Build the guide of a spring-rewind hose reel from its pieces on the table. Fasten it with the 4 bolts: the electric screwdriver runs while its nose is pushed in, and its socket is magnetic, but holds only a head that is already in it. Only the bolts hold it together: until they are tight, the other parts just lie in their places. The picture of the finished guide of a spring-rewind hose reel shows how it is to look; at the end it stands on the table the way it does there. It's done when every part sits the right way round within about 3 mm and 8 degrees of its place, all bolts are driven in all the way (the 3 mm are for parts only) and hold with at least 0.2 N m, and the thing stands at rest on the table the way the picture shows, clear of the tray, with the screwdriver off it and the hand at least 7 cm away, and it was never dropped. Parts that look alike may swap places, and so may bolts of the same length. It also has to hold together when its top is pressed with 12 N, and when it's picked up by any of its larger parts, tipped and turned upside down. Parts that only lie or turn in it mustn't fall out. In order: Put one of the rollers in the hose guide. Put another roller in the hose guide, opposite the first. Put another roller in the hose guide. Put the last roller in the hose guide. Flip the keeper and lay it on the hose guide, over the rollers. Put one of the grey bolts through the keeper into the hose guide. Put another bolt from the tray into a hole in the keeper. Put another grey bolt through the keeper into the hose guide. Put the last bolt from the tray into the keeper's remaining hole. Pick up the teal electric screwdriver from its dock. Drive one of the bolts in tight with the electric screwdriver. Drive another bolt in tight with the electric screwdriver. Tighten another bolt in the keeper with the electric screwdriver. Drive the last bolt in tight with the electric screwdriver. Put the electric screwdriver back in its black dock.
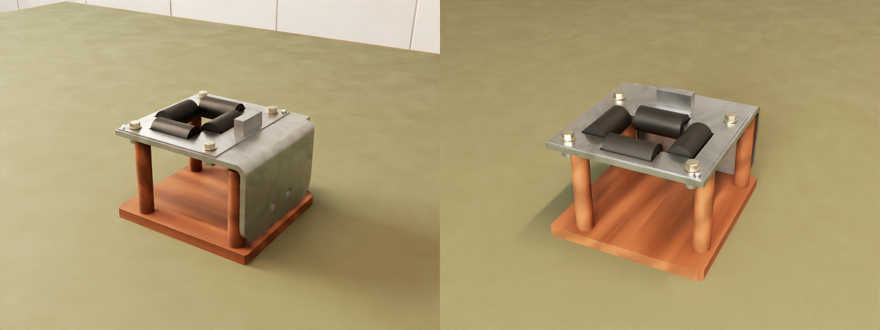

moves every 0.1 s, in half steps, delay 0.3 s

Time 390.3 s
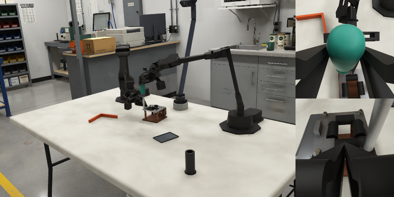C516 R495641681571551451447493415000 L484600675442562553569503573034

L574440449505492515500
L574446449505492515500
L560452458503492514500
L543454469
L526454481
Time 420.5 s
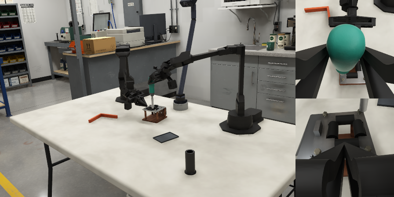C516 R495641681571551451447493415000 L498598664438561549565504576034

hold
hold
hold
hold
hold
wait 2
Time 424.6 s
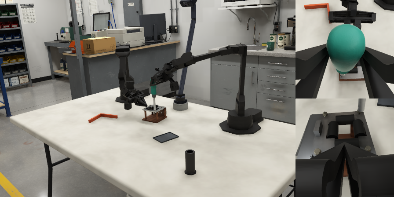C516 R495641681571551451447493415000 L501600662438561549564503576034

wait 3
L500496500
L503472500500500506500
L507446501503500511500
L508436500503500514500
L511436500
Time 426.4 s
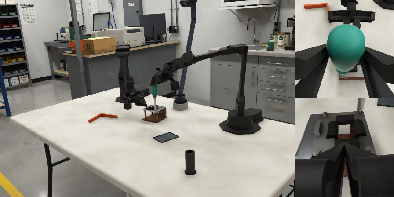C516 R495641681571551451447493415000 L502600662438561549565504576034

hold
L497500500
L497500500501500499500
hold
hold
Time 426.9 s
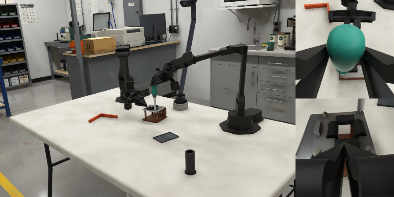C516 R495641681571551451447493415000 L501600662438561549565504576034

L497500500500500500500
hold
hold
hold
hold
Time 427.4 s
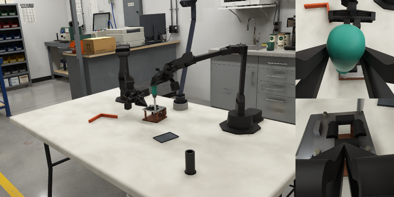C516 R495641681571551451447493415000 L501600662438561549564503576034

hold
L497492500501500501500
L499474501503500506500
L496462504502500507500
L487466510
L482466516
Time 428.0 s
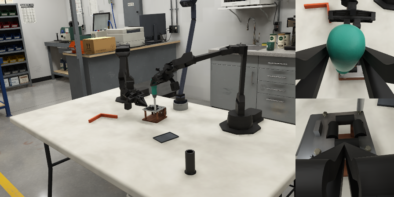C516 R495641681571551451447493415000 L501600662438561550564503576034

L478470520
L478474517
hold
hold
hold
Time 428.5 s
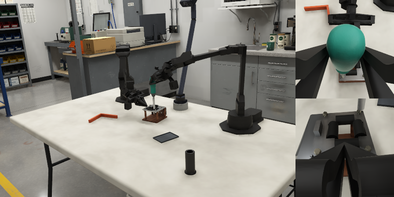C516 R495641681571551451447493415000 L500598663438561550565504576034

hold
hold
hold
hold
hold
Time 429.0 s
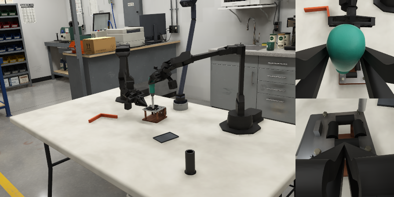C516 R495641681571551451447493415000 L499598664438561550565504576034

hold
hold
hold
hold
hold
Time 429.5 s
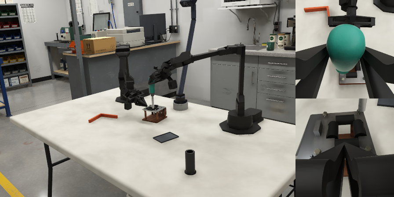C516 R495641681571551451447493415000 L499598664438561550565504576034

hold
hold
hold
hold
hold
hold
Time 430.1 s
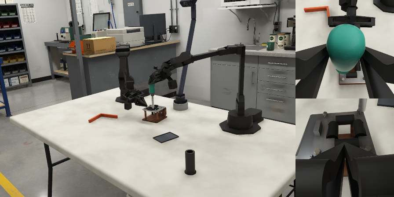C516 R495641681571551451447493415000 L499598664438561550565504576034

hold
hold
hold
hold
hold
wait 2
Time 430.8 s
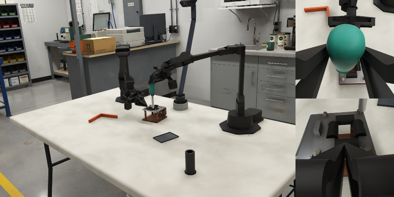C516 R495641681571551451447493415000 L499598664438561550565504576034

hold
hold
hold
hold
hold
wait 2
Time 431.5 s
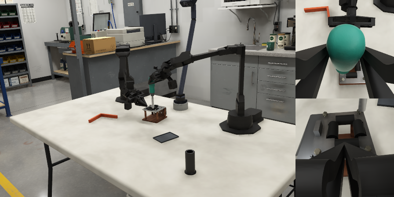C516 R495641681571551451447493415000 L499598664438561550565504576034

hold
hold
hold
hold
hold
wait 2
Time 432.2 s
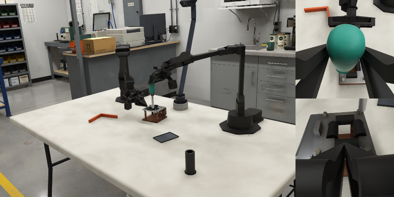C516 R495641681571551451447493415000 L498598664438561550565504576034

L501472501502500507500
L511462497503500508500
L520460491503500511500
L527462487
L527458484503500511500
L522458485503498511500
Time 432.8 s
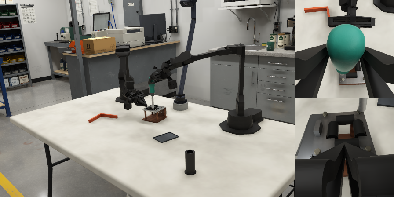C516 R495641681571551451447493415000 L498598664438561550565504576034

L513470490503498508500
L506488494502498504500
L500492497501498501500
L499492501
L499494501
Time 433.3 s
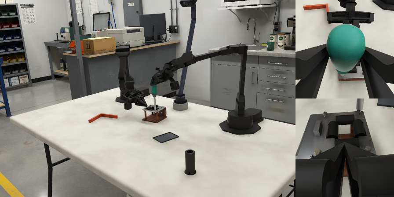C516 R495641681571551451447493415000 L502599662438561550565504576034

hold
L497496503500500500500
L496498502
hold
hold
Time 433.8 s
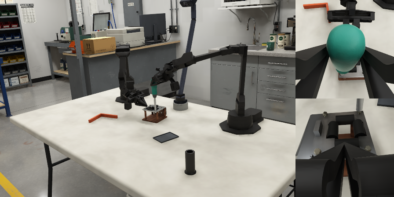C516 R495641681571551451447493415000 L502600662438561550565504576034

hold
hold
hold
hold
hold
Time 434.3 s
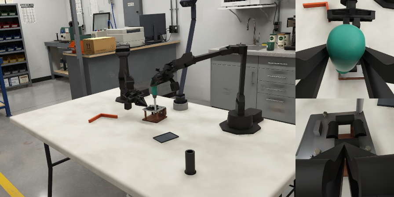C516 R495641681571551451447493415000 L502601662439562550565504576034

hold
L499494501
L499500501
L500506500499500499500
L500516500498500496500
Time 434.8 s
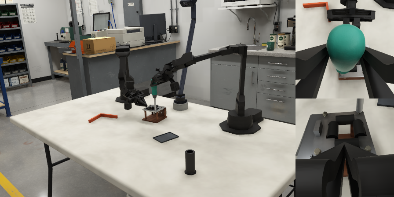C516 R495641681571551451447493415000 L502601662439562550565504576034

L501526499497500494500
L501528499
hold
L503526497
hold
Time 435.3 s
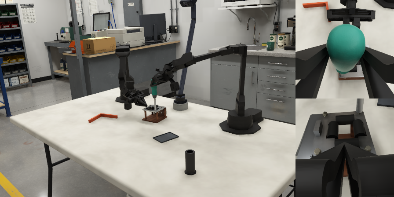C516 R495641681571551451447493415000 L501601662439562550565504576034

L501526499497502494500
L501526499
hold
L501526499
L503526497497502492500
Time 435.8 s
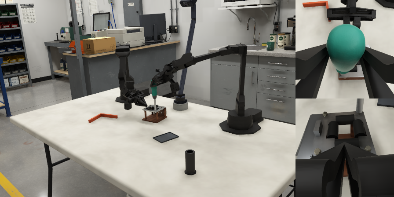C516 R495641681571551451447493415000 L501602662439562549565504576034

L503528497
hold
L501528499
hold
L503528497
